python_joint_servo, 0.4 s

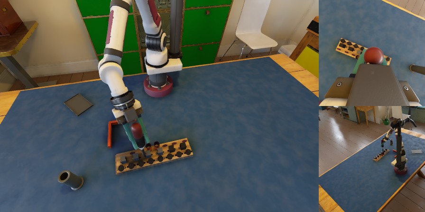R joints 30 22 116 42 36 -101, 422 -128 164, 49 18 -85, 34 -94 0, 31. Camera 654 -95 614, -63 9 -77, 18 98 -3
arm.servo_j([0.518, 0.376, 2.029, 0.733, 0.625, -1.764])
arm.gripper.move(0.031)

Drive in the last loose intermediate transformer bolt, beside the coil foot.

arm.servo_j([0.512, 0.373, 2.033, 0.736, 0.619, -1.758])
arm.gripper.move(0.001)
